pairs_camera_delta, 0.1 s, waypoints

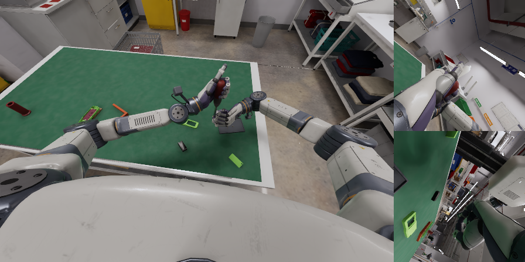R 71 -69 630, -94 -15 30, -28 85 -45, 0, tips 20 41 106, 19 53 107, 7 45 63, -10 43 56, -22 41 51. L 136 -152 459, 97 5 -26, -15 90 -41, 0, tips 65 -96 79, 21 -39 80, 5 -35 74, -11 -28 64, -28 -42 74. Base. Head 9 60. Camera 657, 0 -50 -87

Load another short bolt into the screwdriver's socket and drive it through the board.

R: position x=+0 y=+1 z=+0 rotation rx=-0.4 ry=+0.2 rz=-0.3 thumb thumb_x=+0 thumb_y=+7 thumb_z=-4 index index_x=+1 index_y=-6 index_z=-3 middle middle_x=+0 middle_y=+0 middle_z=+1 ring ring_x=+0 ring_y=+0 ring_z=+0 little little_x=+0 little_y=+0 little_z=+0 | L: position x=+1 y=+0 z=-1 rotation rx=+0.0 ry=-1.3 rz=-1.4 thumb thumb_x=+0 thumb_y=+0 thumb_z=+1 index index_x=+1 index_y=+0 index_z=-5 middle middle_x=+0 middle_y=-1 middle_z=-4 ring ring_x=+0 ring_y=-1 ring_z=-3 little little_x=+0 little_y=-1 little_z=+0 | base forward=+0 left=+0 turn_left=+0.0 | head pan=-0.1 tilt=+0.0
